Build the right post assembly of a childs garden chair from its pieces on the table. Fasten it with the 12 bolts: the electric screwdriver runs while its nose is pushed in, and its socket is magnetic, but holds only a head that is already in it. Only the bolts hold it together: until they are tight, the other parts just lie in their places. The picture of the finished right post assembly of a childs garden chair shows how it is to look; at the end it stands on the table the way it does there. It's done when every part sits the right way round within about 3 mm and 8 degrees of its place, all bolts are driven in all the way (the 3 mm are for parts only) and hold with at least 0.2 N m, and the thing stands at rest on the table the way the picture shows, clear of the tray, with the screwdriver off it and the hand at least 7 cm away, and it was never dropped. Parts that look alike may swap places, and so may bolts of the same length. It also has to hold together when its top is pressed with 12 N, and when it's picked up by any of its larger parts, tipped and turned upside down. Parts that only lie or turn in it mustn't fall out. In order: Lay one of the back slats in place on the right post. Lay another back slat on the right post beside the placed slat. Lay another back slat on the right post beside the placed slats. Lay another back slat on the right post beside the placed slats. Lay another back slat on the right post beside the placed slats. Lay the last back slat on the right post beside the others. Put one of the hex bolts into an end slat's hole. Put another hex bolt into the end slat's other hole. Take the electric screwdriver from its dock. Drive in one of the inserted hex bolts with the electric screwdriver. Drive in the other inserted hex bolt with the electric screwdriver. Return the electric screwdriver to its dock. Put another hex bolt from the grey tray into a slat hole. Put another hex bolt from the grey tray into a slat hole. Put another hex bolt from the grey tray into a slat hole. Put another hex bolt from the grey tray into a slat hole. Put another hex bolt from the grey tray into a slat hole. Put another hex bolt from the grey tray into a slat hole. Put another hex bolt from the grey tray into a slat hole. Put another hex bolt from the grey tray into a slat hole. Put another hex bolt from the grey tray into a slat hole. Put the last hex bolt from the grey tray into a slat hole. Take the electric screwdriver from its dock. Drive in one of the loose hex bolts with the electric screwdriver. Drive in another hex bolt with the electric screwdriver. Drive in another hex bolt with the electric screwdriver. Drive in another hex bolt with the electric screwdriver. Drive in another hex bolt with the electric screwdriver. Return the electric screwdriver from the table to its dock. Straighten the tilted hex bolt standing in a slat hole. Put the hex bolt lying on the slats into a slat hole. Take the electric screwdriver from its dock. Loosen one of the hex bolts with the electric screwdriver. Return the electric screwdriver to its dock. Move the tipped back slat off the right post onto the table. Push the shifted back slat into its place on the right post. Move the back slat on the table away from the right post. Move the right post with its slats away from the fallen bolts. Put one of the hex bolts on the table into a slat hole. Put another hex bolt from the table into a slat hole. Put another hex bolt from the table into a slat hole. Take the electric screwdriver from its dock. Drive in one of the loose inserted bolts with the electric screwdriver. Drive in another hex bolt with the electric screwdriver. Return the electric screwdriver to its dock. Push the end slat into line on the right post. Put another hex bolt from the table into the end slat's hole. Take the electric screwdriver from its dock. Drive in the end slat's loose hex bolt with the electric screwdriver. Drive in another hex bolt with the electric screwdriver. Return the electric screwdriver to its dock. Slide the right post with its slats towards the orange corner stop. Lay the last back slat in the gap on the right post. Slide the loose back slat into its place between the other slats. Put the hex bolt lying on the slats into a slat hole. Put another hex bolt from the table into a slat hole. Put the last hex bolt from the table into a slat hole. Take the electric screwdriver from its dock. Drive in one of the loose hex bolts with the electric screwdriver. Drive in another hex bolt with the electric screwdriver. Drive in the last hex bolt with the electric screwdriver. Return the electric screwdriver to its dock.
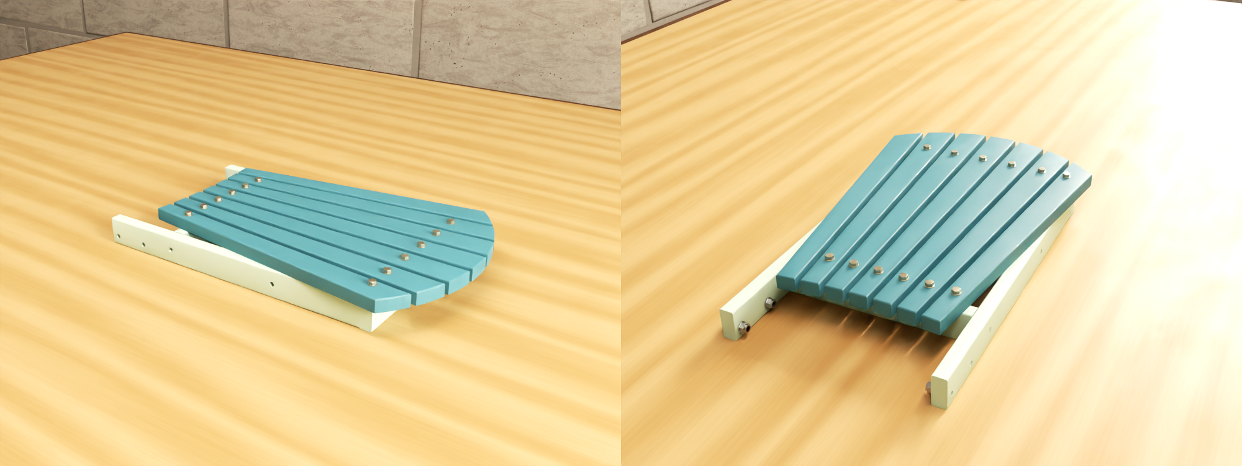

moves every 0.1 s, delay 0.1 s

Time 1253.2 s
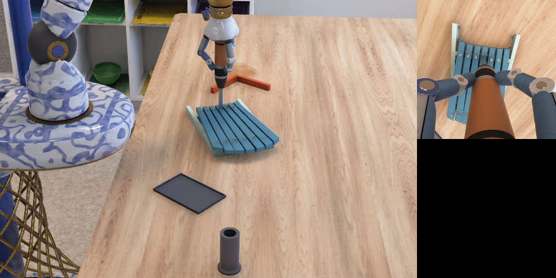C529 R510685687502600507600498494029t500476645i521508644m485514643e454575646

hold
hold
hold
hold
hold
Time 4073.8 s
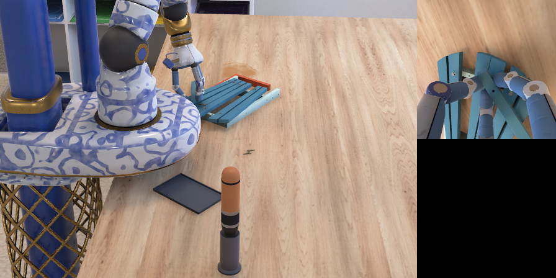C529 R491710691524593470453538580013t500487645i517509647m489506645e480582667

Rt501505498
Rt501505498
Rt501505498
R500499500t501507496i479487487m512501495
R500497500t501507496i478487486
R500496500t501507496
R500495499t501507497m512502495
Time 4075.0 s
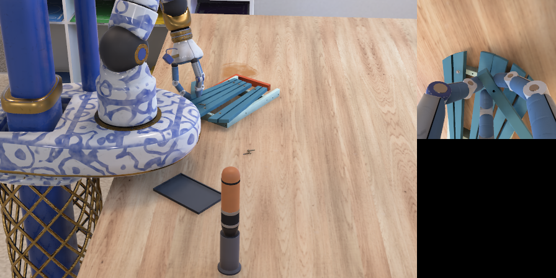C529 R491707691524593470453538580013t500488645i517509647m489506645e479580665

Rt501506497
Rt501506497
R500499500t501506497
Rt501506497
Rt501506497
Rt501506497
Rt501506497
Rt501506497
Rt501506497
Rt501506497
Rt501506497
Rt501506497
Rt501506497
Rt501506497
Rt501506497i478488486
Rt501506497
Rt501506497
Rt501506497m512501495
Rt501506497
Rt501506497
Rt501506497
Rt501505497
Rt501505497
Rt501505498
Rt501506498
Rt501506498
Rt501506497
Rt501506497
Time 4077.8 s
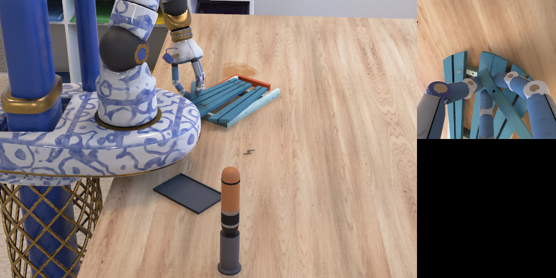C529 R491707691524592470453538580013t500488645i517509647m489506645e479580665

Rt501506497
Rt501505497
Rt501505497
Rt501505497
Rt501505498
Rt501505498
Rt501506498
Rt501506498
Rt501506497
Rt501506497
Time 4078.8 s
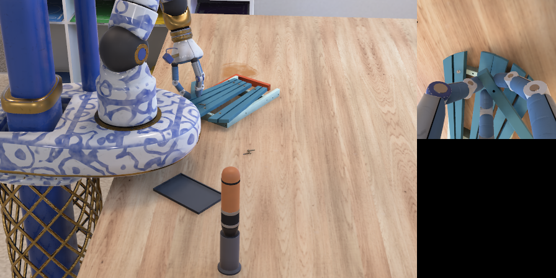C529 R491707691524592470453538580013t500488645i517509647m489506645e479580665

Rt501505497
Rt501505497
Rt501505497
Rt501505498
Rt501505498
Rt501505498
Rt501506498
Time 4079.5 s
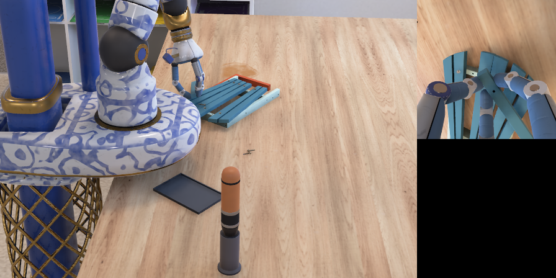C529 R491707691524592470453538580013t500488645i517509647m489506645e479580665

Rt501506497
Rt501506497
Rt501505497
Rt501505498
Rt502509496i474485482m517499492
R500500499502500500500t502509495i472485481
R500500499505500500500t502509495
R500499499506500500500t502509496
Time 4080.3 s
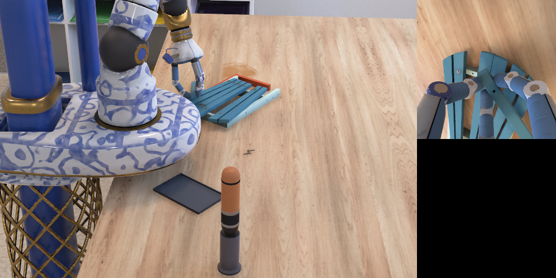C529 R491707691524593472453536581012t500489644i517509647m490506645e479579663

R500499499506500500500t500512494i476486486m517490488
R500499499505500500500
R500499499504500500500i476485485m515493490
Ri476484485m512498494
Ri477483485m513499494
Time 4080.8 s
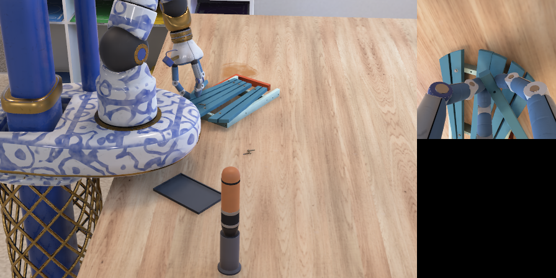C529 R491706690523595480453529583008t500491644i516511647m493500642e477577660

R500500499m513500494
Ri478482485
R500500500501500500500t500510494m512501494
hold
Ri479482485m512502494
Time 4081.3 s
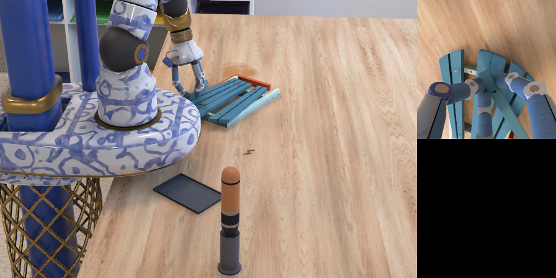C529 R491707690523595481453528584008t500491644i516511647m493501643e477577660

hold
Ri478481484m513502494
Ri477480484
Rm513503494
Ri477480483
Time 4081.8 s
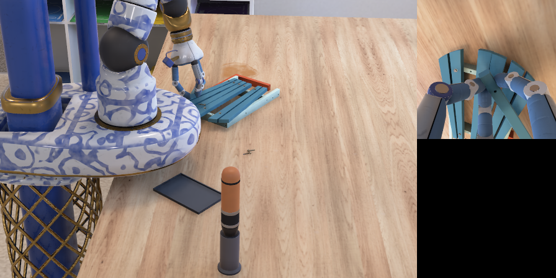C529 R491707690523595481453528584008t500491644i517510648m493501643e477577660

hold
Rm513504495
hold
Ri475486484m513494491
hold
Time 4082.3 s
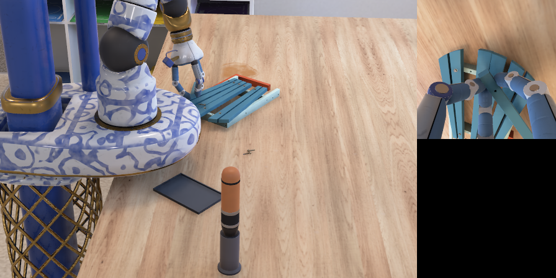C529 R491707690523595481453528584008t500491644i517510648m494502643e477577660

hold
hold
Ri476484485m514496491
hold
Ri477484485
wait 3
Ri477483485
Rm514497491
hold
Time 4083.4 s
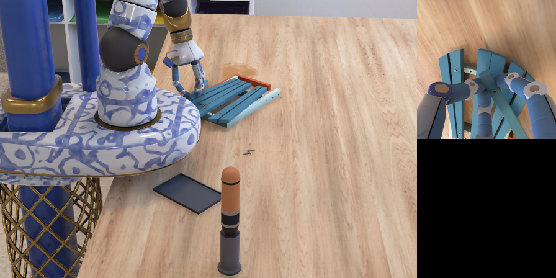C529 R491707690523595481453528584008t500491644i516511647m493500642e477577660

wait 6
Ri477483485
hold
hold
hold
Rm514498492
hold
Ri477482485
hold
hold
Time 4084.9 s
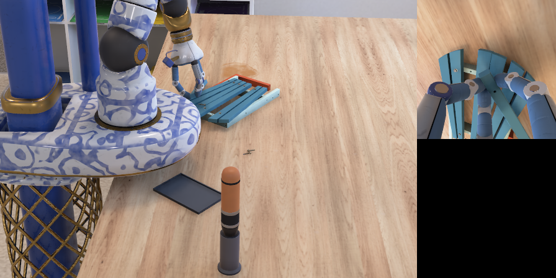C529 R491707690523595481453528584008t500491644i517510648m493500642e477577660

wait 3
Rt500509495i479484486m513499493
R500501500t500506497i482485489m510501496
R500502500t500505498i484486491m508502497
R500503500t500504498i486487492m506503498
R500504500t500503498i487488492m505503498
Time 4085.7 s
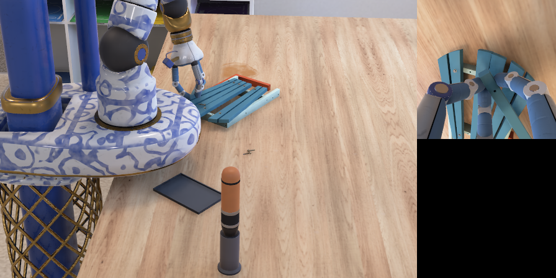C529 R491708690523595481453528584009t500490644i517510648m493501643e478577661

R500504500i488489493m505504499
R500503500t500503499m504504499
R500503500t500503499i489490494
Rm503505500
R500502500t500502499
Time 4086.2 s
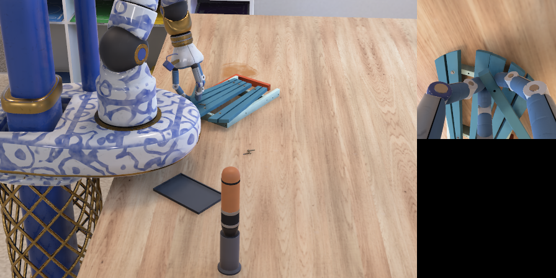C529 R491709690523595481453528584009t500489644i518510648m493501643e478578662

hold
R500501499i490490494
R500501499i489491494
R500502500m503504500
hold
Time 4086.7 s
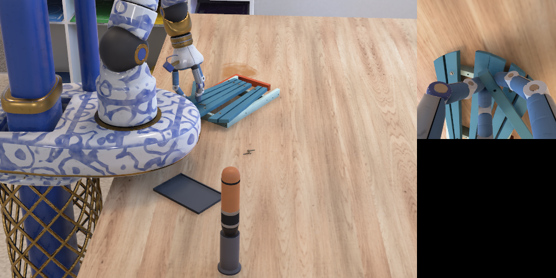C529 R491710690523595481453528584010t500489644i518509648m493501643e478579663

hold
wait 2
Ri489492495
Rm502503500
hold
hold
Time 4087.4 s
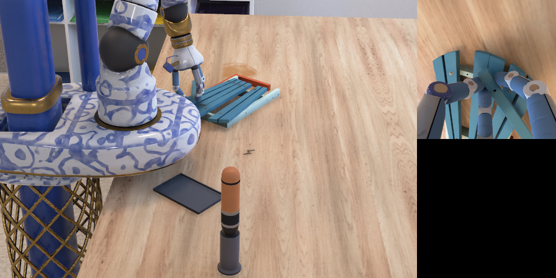C529 R491710690523595481453528584010t500489644i518510648m493502643e478579663

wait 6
Ri489493495
hold
Rm502502500
hold
hold
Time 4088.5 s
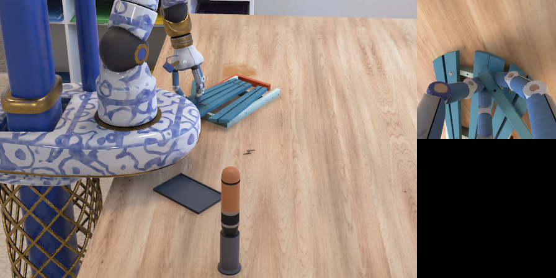C529 R491710690523595481453528584010t500489644i518510648m492501643e478579663

hold
Rt500502499i494496497m501501500
Rt500501500i499500500m500501500
Rt500499500i501500500m499501500
Rt500498500i501500500m498501500
Rt500497500i501501499m498501500
Rt500497500i502501499m497502500
Rt500497500
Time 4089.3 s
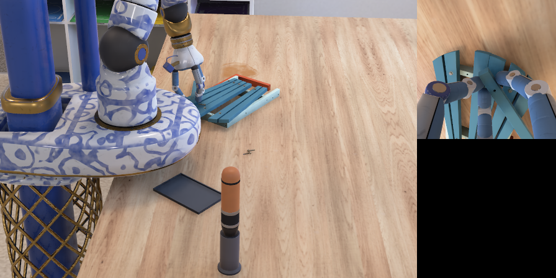C529 R491710690523595481453528584015t500486645i520511648m490502643e478579663

hold
Rt500494501i502501499m493506502
Rt500492502m491507503
Ri500501499m492507502
Rt500496501m495505502
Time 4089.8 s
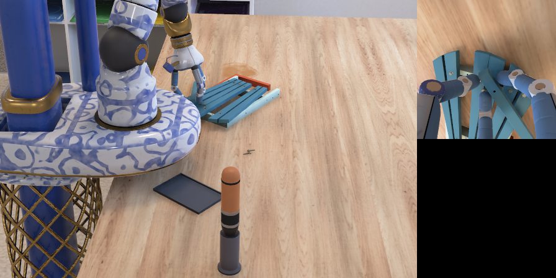C529 R491710690523595481453528584028t500478646i523512647m483509645e478579663

Rt500498500m497503501
hold
R500499500t500496500i502501500m496502500
R499497500
R498494501t500496500i503502500m497502500
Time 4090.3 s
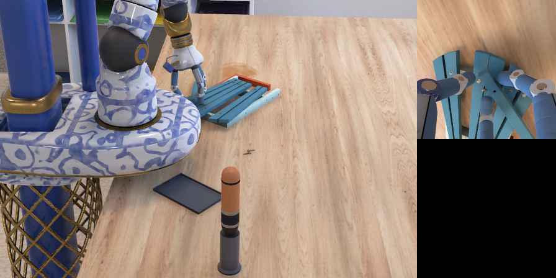C529 R491710690523595481453528584036t500474646i523513647m477513646e478579663

R498490501i502501500
R497487502
R497487503
R498489503
R499493501
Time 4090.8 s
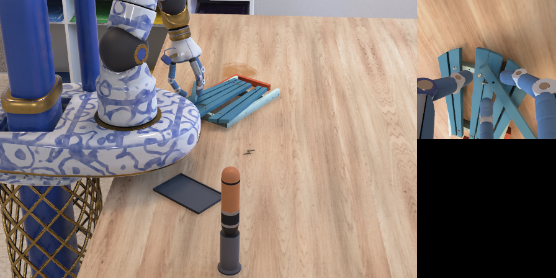C529 R490704692523595481453528584042t500471646i525514647m475514646e476576659

R499496501
hold
R500500500
hold
hold
hold
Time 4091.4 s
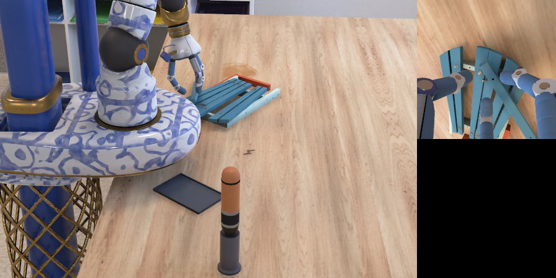C529 R490703692523595481453528584042t500471646i525514647m475514646e476575658

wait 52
B499501500
B497503500
B495506500
B493509500
B490512500
B487515500
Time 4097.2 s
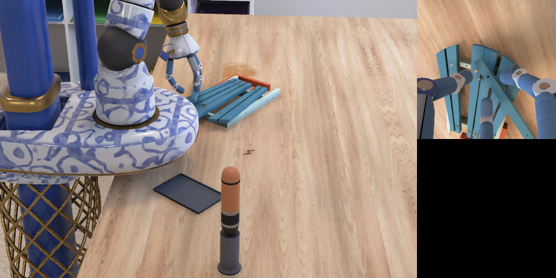C529 R488703694523595481453528584042t500471646i525514647m475514646e474575661

B485517500
B484520500
B482522500
B479525500
B477527500
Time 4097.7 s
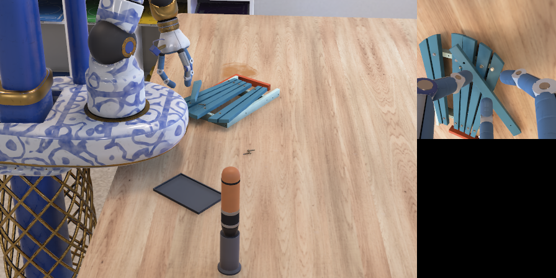C529 R480703705523595481453528584042t500471646i525514647m475514646e465575674

B476529500
B474530500
B473531500
B472533500
B472534500
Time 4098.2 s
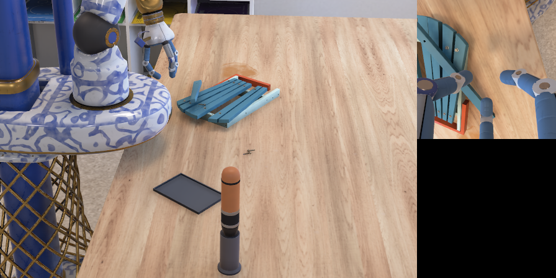C529 R469703720523595481453528584042t500471646i525514647m475514646e455575687

B472534500
B471534500
B471535500
B471535500
B471534500
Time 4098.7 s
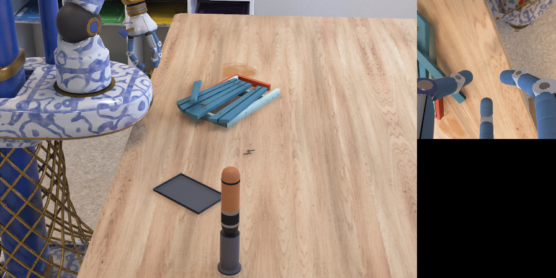C529 R454703741523595481453528584042t500471646i525514647m475514646e439575709

B472533500
B473532500
B474531500
B475530500
B476528500
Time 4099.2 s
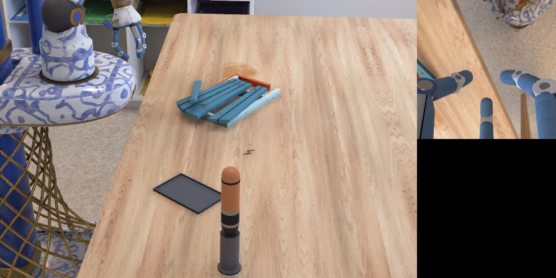C529 R441703758523595481453528584042t500471646i525514647m475514646e426575727

B477526500
B479524500
B482522500
B484520500
B486517500
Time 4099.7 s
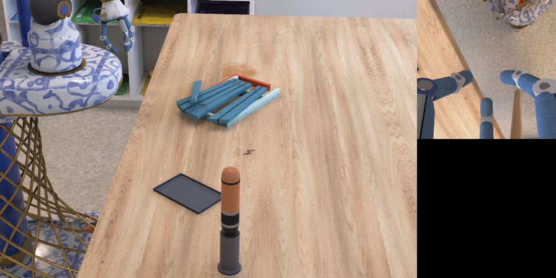C529 R431703772523595481453528584042t500471646i525514647m475514646e416575740

B488514500
B490511500
B493508500
B496505500
hold
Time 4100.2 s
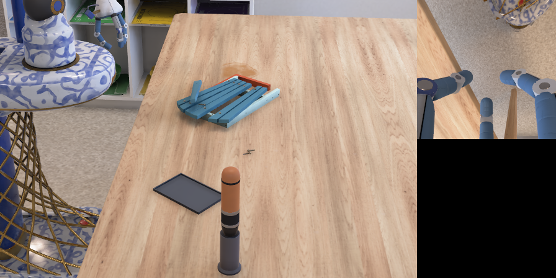C529 R426703778523595481453528584042t500471646i525514647m475514646e412575745

hold
hold
hold
hold
hold
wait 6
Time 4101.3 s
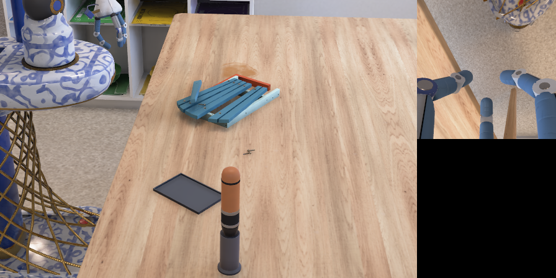C529 R426703779523595481453528584042t500471646i525514647m475514646e412575745

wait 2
Rt500499500i501500500m499501500
R503496497t500495500i505503500m495503500
R507490494
R513488489501506499500i503502500
R518490486503516496500
R520494484506525494500
R520497484507531493500
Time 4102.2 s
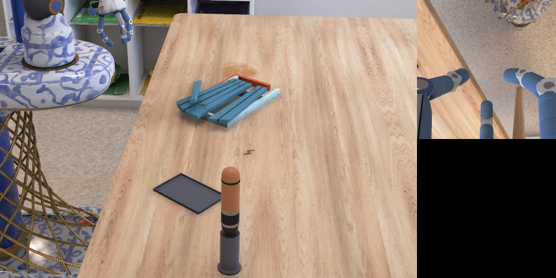C529 R432699774523595481467526591052t500466646i529517647m471517646e411572739

R520498484507534493500
R520499484507534492500
R520500484508534492500
R519500484508534492500
R520499484508534492500
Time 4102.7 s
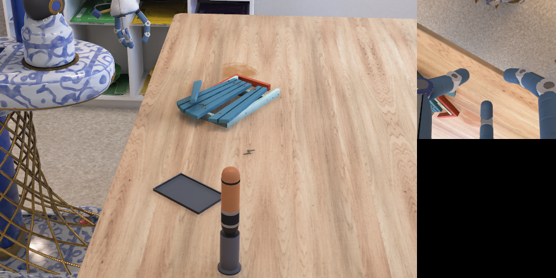C529 R442699767523595480522514597052t500466646i529517647m470517646e411571737

R519499484507534492500
R519500484507534492500
R520500484508534492500
R520500483508534492500
R520500483508533492500
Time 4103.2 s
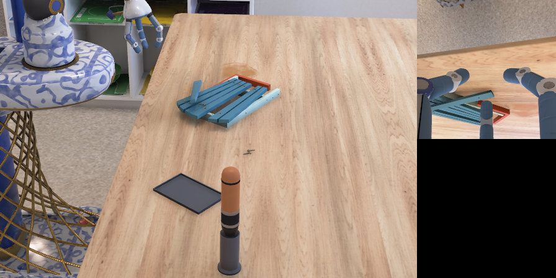C529 R454699758523595480579493561052t500466646i529517647m470517646e412571735

R519500484508533492500
R520499484508534492500
R520499483507534492500
R520500484507534492500
R520500484508533491500
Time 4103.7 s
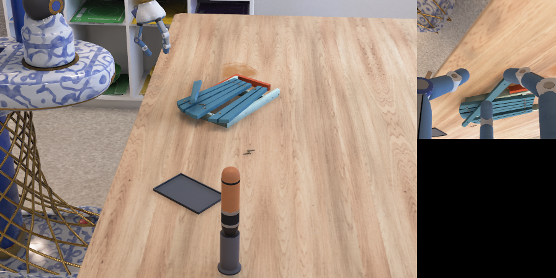C529 R464698751523595480597478508052t500466646i529517647m470517646e414571735

R520499484508534491500
R519499484508534491500
R519501484508533492500
R519503484508533492500
R519504484508534491500
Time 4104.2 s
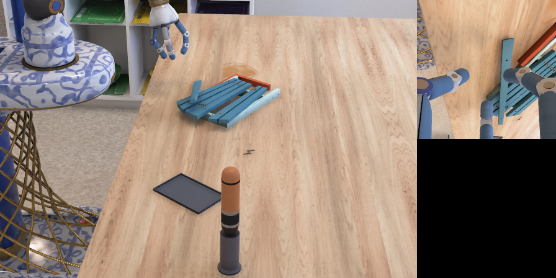C529 R475699742524595480576469443052t500466646i529517647m470517646e418573737

R519507484507528492500
R519511484505519495500
R516516486502510497500
R512519490
R508519494
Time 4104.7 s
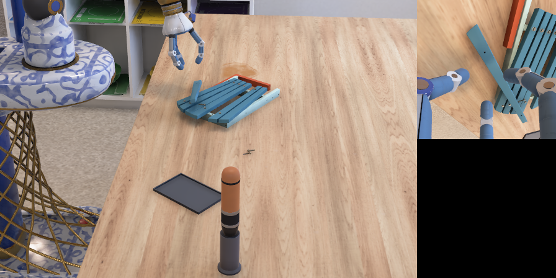C529 R485705735525595479546470417052t500466646i529517647m470517646e425579741

R505516496
R503511498
hold
R500501500
hold
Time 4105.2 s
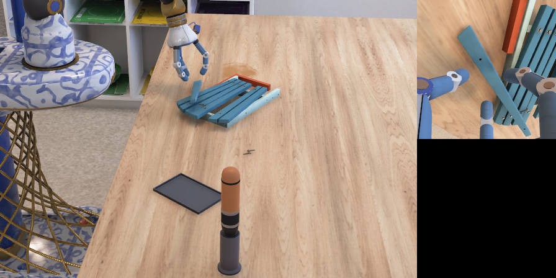C529 R487711734525594479546469417052t500466646i529517647m470517646e429582743

hold
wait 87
R500500499t500503500i498499500m503498500
R501502498499501501500t500504499i494497498m505497499
R502504498t500512497i484491495m515491495
R502505498499501502500t500519493i476486489m523487489
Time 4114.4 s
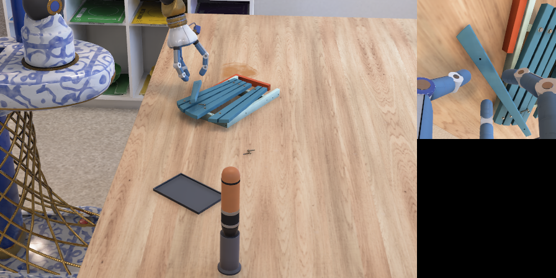C529 R487712733524594478546469417039t500471645i523513645m476514645e430583744

R501505498t500498502i504502502m497502502
R501505498m489506505
R501505498499500500500t500488504
R501505498
R501505499
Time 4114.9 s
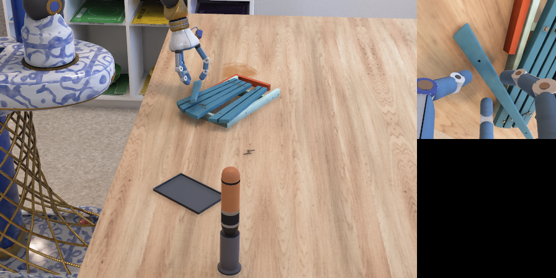C529 R488714732523595477546468417043t500470647i525515647m475515647e432585745

R501505499
R501506498
R502506498
R502505498
R501505499
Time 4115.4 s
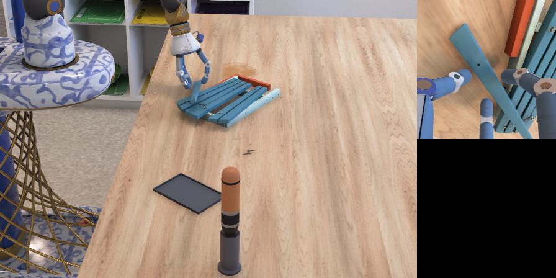C529 R489717732523594477546468417045t500469647i526515647m474515647e434588746

R501505499
R501504499
R501504498
hold
R500502499
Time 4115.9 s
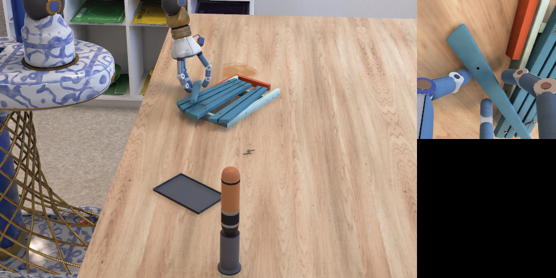C529 R489720731523594477546468417045t500469647i526515647m474515647e436589747

R500501500
R500501500
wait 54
Rt500504500i497498500m503498500
Rt500509500i492495500m508495500
Rt500512500i489494500m511494500
